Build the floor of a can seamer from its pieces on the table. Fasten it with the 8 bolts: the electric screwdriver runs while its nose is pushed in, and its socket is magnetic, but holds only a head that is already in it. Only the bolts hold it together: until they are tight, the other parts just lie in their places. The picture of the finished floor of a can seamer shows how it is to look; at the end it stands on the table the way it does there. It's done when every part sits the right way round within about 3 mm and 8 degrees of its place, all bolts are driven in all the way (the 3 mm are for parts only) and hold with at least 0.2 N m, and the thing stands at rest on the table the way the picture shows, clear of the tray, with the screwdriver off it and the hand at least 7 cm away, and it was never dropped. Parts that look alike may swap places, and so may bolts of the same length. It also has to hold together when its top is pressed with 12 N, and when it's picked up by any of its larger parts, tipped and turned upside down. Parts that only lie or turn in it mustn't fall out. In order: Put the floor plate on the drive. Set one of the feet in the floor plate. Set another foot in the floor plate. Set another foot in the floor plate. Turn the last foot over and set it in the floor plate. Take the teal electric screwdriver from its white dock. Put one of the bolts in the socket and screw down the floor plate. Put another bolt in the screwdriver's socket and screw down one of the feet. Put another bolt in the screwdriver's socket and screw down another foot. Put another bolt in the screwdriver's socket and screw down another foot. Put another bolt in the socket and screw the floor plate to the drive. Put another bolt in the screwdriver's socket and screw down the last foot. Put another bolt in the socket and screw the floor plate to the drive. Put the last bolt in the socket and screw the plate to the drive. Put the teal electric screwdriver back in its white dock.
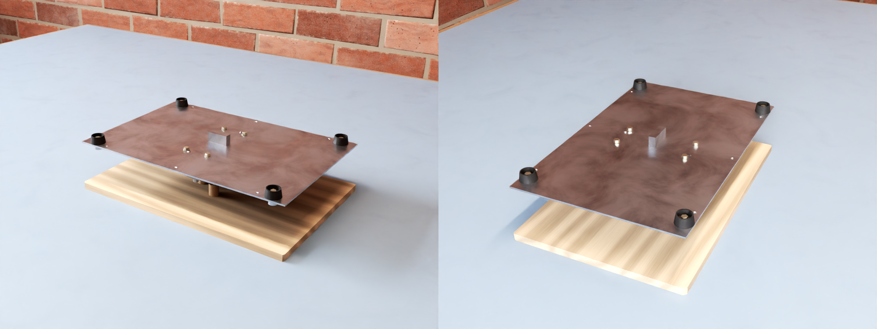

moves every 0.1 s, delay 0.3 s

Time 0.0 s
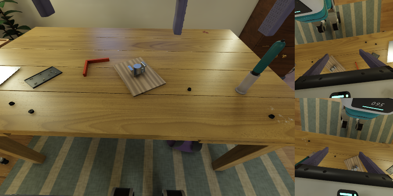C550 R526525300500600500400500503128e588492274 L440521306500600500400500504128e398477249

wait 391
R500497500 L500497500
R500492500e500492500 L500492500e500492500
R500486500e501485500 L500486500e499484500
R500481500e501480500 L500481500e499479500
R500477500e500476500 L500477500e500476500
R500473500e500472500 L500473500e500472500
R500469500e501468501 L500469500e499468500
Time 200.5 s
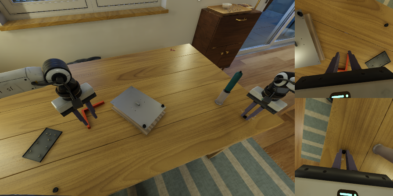C550 R632649337499600500453500588016e617550271 L432627319500600500433500426036e374551272

R456479489
R455478488499500500500
R455478489
R455478490
R455478490
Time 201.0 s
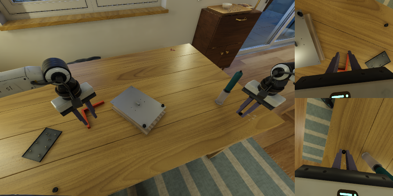C550 R615636333500600501453499588016e622538264 L432626319500600500433500426036e374551272

R457479491
R464483493e495489506
R474489495
R486495497
hold
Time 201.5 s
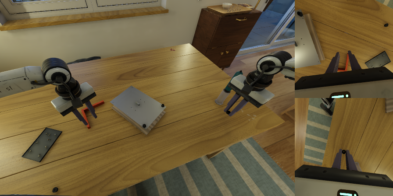C550 R590624328500600500453500588016e622532264 L432626319500600500433500426036e374551272

hold
R500500500
hold
hold
hold
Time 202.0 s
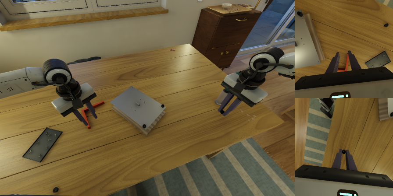C550 R583622326500600500453500588016e620531265 L432627319500600500433500426036e374551272

hold
B500500502
R497500502500499500500 L497500498500499500500 B501500511
R490500507500498500500 L490500494500498500500 B501500525
R481500513500496500500 L483501490500496499500 B502500539
R476499516500494500500 L480501487500494499500 B503500551
R476499516500494500500 L480500486500494500500 B504500561
R479500514500495500500 L483500488500495500500 B504500568
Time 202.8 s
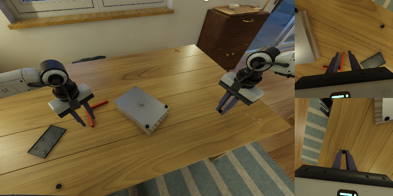C550 R580622328499600500451500587016e620531265 L429627317500600500434500425036e374551272

R483500510501496500500 L486500490500496500500 B504500572
R488500506 L490500493 B504501572
R495500503 L496500496 B504501569
R502500500 L502500500 B503500563
R508500496500501500500 L507500504499501500500 B503500554
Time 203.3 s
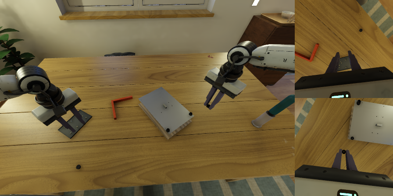C550 R569622335499600500443500582016e613531273 L420627310500600501442501419036e368549263

R514500492500503500500 L511499508499503500500 B502500542
R518500489500504500500 L514500511500504501500 B502500529
R522500486500505500500e515497482 L518500513500505501500 B501500515
R524500484500506500500 L521499514500506500500e513502522
R522500485500505500500 L519499513500505500500
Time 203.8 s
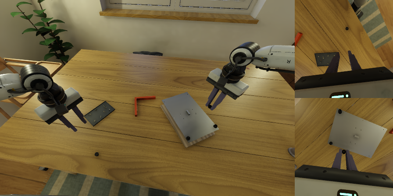C550 R574622333500600500446500584016e614531274 L424627313500600500439500421036e369550263

R515500489500504500500 L514500508500504500500
R507500494 L507501504
R502500498
L500500500
hold
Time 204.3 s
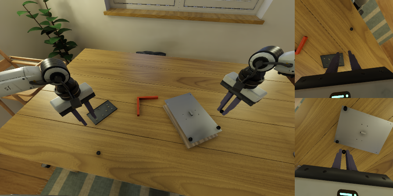C550 R583621326500600500453500588016e620530265 L432626318500600499433499426036e374550272

R500500500
L500500500
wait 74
R499500503 L501502497500500500497
R495501510 L503505490500498500500
R489502520 L506510481500496500500
R484503531 L510516471500495500500
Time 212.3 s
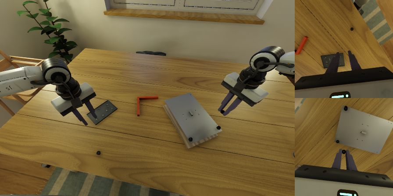C550 R583621326500600500453500588016e620530265 L432626318500600500433500426036e374550272

R480504538 L513520463500494500500
R477505540 L513520460500493500500
R477506540 L513520462500494500500
R477506541 L511522467500495500500
R478506542 L509522474500496500500
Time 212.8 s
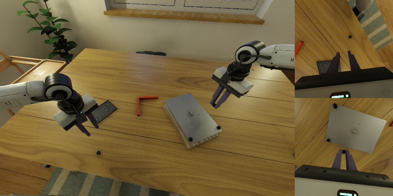C550 R576622339500600499453501588016e611531277 L436633306500600500438500421033e373553269

R480506542 L506521485
R483507536 L503516494499499499500
R488510525 L500509499
R493510514 L500502500500500500500
hold
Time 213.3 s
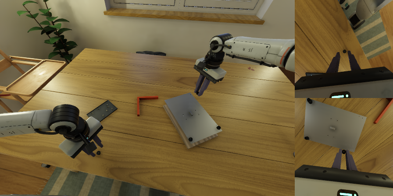C550 R563626363499600499453501588016e583541295 L442645290499600500445500416033e373560267

hold
hold
R500500501501500500500
hold
hold
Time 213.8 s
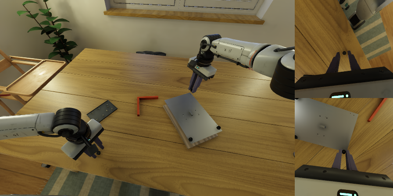C550 R560629368500600499453500588016e577545297 L442647290500600500446500416033e373560267

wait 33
R501501500
R502506500
R502512500
R501515500
R501515500
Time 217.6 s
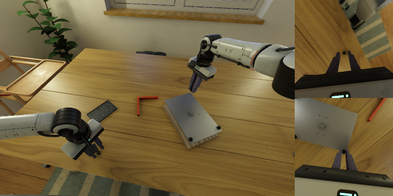C550 R561629369500600500453500588016e577545297 L442647290500600500446500416033e373560267

R501511500
R501506500
R500504500
R500504500
hold
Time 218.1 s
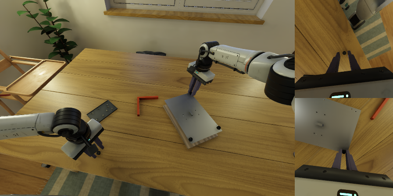C550 R561636368499600500453500588016e575549297 L442647290500600500446500416033e373560267

hold
hold
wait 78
L499501500503500504500
L498501501506500509500
L498501501507500512500
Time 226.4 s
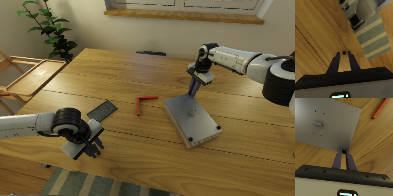C550 R561637369500600500453500588016e575550297 L442647290500600500446500416033e373560267

L498501501508500514500e522511523
L498501501509500515500
L498500501510500515500
L498499501510500515500e532512523
L498499501509500515500e535508525
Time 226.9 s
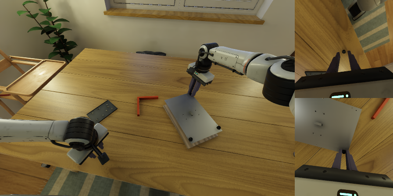C550 R561637368500600500453500588016e575549297 L441647291478597514446500416033e383565276

L498499501509500515500e538506525
L498499501509500515500e540506522
L498500500509500514500e540505519
L498501500508500513500e540503517
L498502501506500510500e532502512
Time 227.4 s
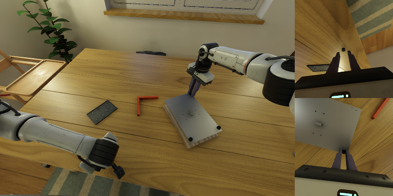C550 R561637368500600500453500588016e575550297 L440646291455584529446500416033e398570287

L499504501504500506500
L500507500e512501503
L500509499500500501500
L500506500e505498502
hold
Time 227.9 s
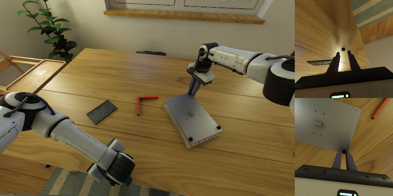C550 R561637368500600500453500588016e575549297 L439648291441571538446500416033e415572294

hold
L500500500500499500497
hold
hold
hold
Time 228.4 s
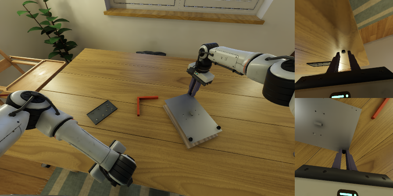C550 R561637369500600500453500588016e575550297 L439650291440571538446500416033e418572295

hold
L500500500500500500497
hold
L500500500500500500497
hold
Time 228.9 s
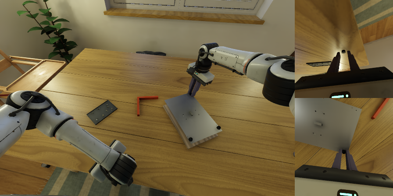C550 R561637369500600500453500588016e575550297 L439650291440570538446500416027e418572295

L500500500500500500497
hold
L500500500500500500497
hold
L500500500500500500497
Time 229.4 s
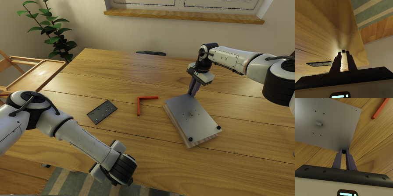C550 R561637369500600500453500588016e575550297 L439650291440570538446500416021e418572295

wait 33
R500500500500500500520
hold
hold
hold
L500497500
R500497500 L500489500e502487506
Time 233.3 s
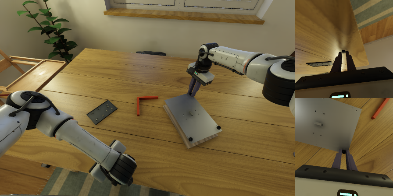C550 R561637368500600500453500588035e575550297 L439650291440570538446500416017e418572295

R500492500 L500482500499499499500e504477510
R500484500 L503479501497496498500e504473511
R499478499500500501500 L507481502494492498500e502473509
R496475496502498504500 L510485503492489497500e502474507
R492479492504495507497 L513490504491486496500e502474506
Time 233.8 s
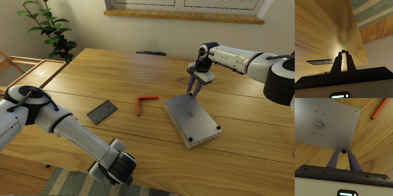C550 R561635368500600500453500588036e576547297 L439645291440571536447499415017e419564298

R488487488506493511500 L514491504490485495500e501475506
R485491487506492515500e539494482 L515491503490485494500
R484493485506492516500 L515491503490486493500
R483492485506492517497 L515491504490486493500
R483495483505493517500 L515493503490486493500
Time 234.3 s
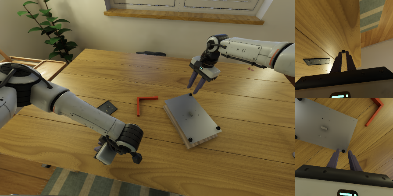C550 R558625365490599506448489585036e590540292 L445638293440579513466489407017e420553301

R483493483505493517500 L516491504490486493500
R482493482504493518500 L517491505490487493500
R482492482503494518500 L517491505490487492500
R482493482502494518500 L516491505490487492500
R481492481502494518500 L516490505491487491500
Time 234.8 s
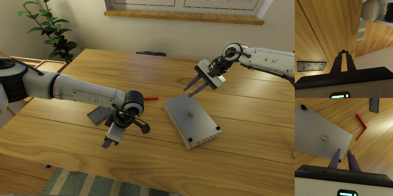C550 R549622357459590513444464574030e607544281 L453634295451585482489474404017e416551300

R482491480501495519500 L517490505491487491500
R483491480500496519500 L518490506491487490500
R483491480500497519500 L518490507491488490500
R482490480499497519500 L518490507491488489500
R482489479497497519500 L519489507491488489500
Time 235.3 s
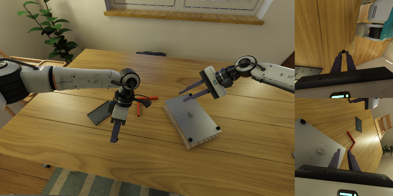C550 R538617345428568511454441566030e616554270 L464628298475585454508455411017e414553299

R482489478496498518500e504515491 L520488508492488489500
R482489477495498518500 L521488508493489488500
R483489477494499518500 L520487508493489487500
R483490477493500518500 L520486508493489487500
R483491477492500517500 L520487508493489486500
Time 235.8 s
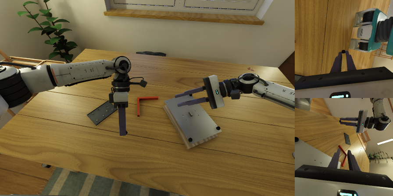C550 R530612335410543506472431567030e619561265 L473622301502579439516440422017e413555299

R483490477491501516500 L521487510493489486500
R484490480491501514500 L521487511494490486500
R485493487494501509500 L521487511495490485500
R484496493497500505500 L521486511496490484500
R481497494497500503500e496503503 L521485512497491484500
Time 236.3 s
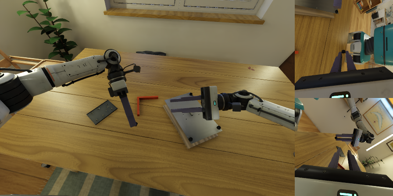C550 R520605323401512502494435576030e619569259 L484614306534566433514426434017e411559297

R481498494497501503500 L520486512497492485500
R483498495498501503500 L517487510498493487500
R487499497498500502500 L513491507499495491500
R493499499499500501500 L506495504500497495500
hold
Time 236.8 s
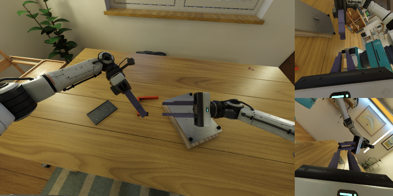C550 R511603318400501503502441581030e618573258 L496607312562547437502419442017e411565295

L500500500
hold
hold
hold
hold
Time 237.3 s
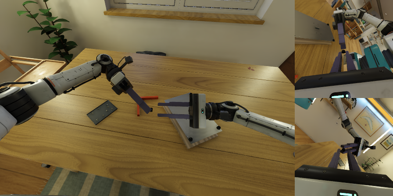C550 R507603317400499504503443582030e616575258 L499604314569541440497419442017e410567294

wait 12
R499500500
R494500500
R488501500
R487501500
R490501500
R493500500
R494500501
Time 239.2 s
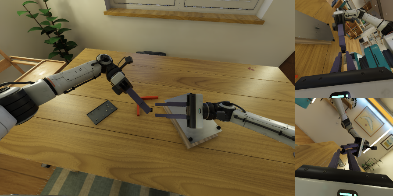C550 R503603317400499504503443582030e615576260 L499604314569541440497419442017e410567294

hold
hold
R500500500500500500497
hold
hold
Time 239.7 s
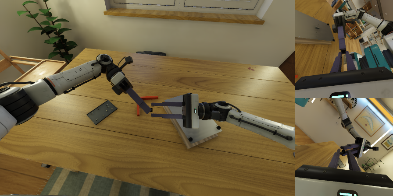C550 R501603317400499504503443582030e614577261 L499604314569541440497419442017e410567294

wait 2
R500500500500500500497
hold
R500500500500500500497
hold
R500500500500500500497
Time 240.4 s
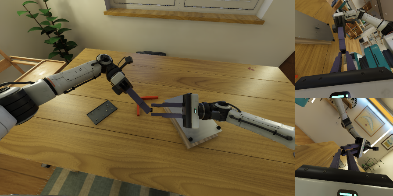C550 R501603317400499504503443582024e614577261 L499604314569541440497419442017e410567294

hold
R500500500500500500497
hold
R500500501500500500497
hold
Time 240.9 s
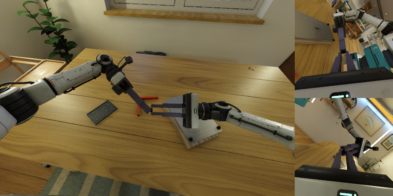C550 R501603317400499504503443582018e614577261 L499604314569541440497419442017e410567294

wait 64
L500500499500501500515
hold
hold
hold
hold
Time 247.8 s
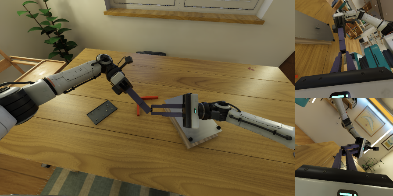C550 R501603317400500503503443582016e614577261 L499604315569541440497419442017e410567294

R500500499
L500500501
R503500499 L498499502
R507500500 L495497504
R515499501501500499500 L490494509
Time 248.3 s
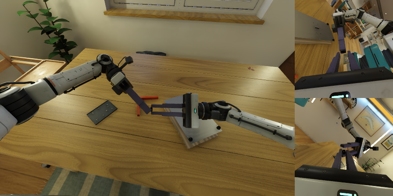C550 R501603317400500503503443582016e614577261 L499604314568541439497418442032e411567294

R522500502502499498500 L484492514500500501500
R519504506505497494500e505487504 L477495517502501503500
R513509512509495489500 L471501517504502506497
R508511516510495486500 L463512517506504510500
R505512516510495485500 L458521515509505513500
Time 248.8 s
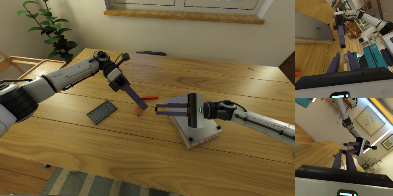C550 R508603318400502503501441581016e616573260 L493602319568542439498419442032e411564296

R505512516509496484500 L456524514511506514500
R504512517508497483500 L455523515512507514500
R505512517508498482500 L456522515513508514497
R506511516507498481500 L457522515513508513500e493486500
R505510515506499481500 L458521514514508512497
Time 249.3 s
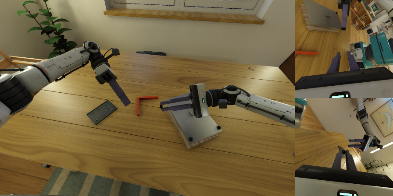C550 R512609326404529497477431568016e614565269 L472610328552563442508429430029e410557297

R504510515505500481500e491474517 L459520514514508511500
R505510516504500481500 L460519515514508511497
R506510517503501481500 L460519516515508510500
R507511516502502480500 L460519515515509509497
R507509515501502480500 L461518515515509508500
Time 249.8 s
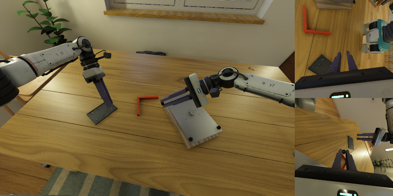C550 R514615334418557499453435560016e611556275 L451621335530583454510449415023e406553297

R507509514501503481500 L462518515515509507497
R507509514500503481500 L463517516516509506500
R507508514499504481500 L463517516516509506497
R507508514499505481500e468479517 L465517515514509505500
R508508514499505481500 L473517513511508504500
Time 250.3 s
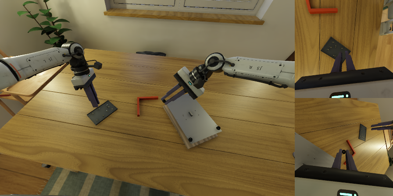C550 R518621343444583503435453560016e602544285 L429631343510597476501476403014e396551291

R508507514498505481500 L482516509508505502500
R508507513497506482500 L491509505504502501500
R507508511497506483500 L497504501
R506510509497505486500 L500500501501500500503
R505511506498504489500 L500500500
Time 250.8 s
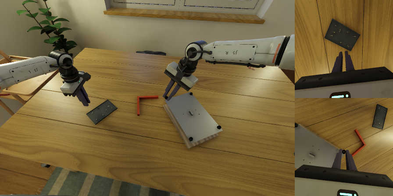C550 R522624351480598503428483567016e580533295 L413640351500600499487499401011e386552284

R503508503499503494500 L500500500500500500500
hold
L500500500500500500497
hold
hold
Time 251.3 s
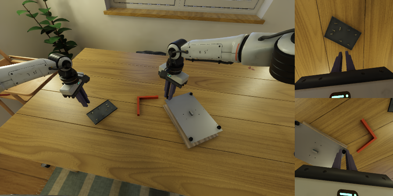C550 R525628355500600500432500573016e568535298 L412640351500600500487500401014e386552284

hold
hold
hold
hold
hold
L501499500500500500503
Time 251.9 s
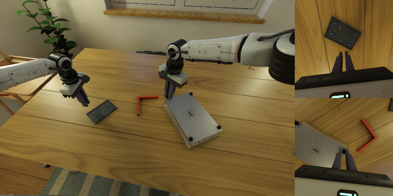C550 R525628355499600500432500573016e568535298 L412640351500600500487500401011e386552284

hold
L500500500
hold
L500500500500500500503
L500500500500500500497
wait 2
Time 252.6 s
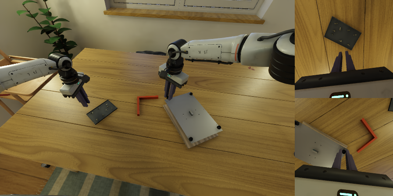C550 R525628355499600500432500573016e568535298 L412640351500600500487500401014e386552284

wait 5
L500500500500500500503
hold
hold
hold
L500500500500500500497
hold
hold
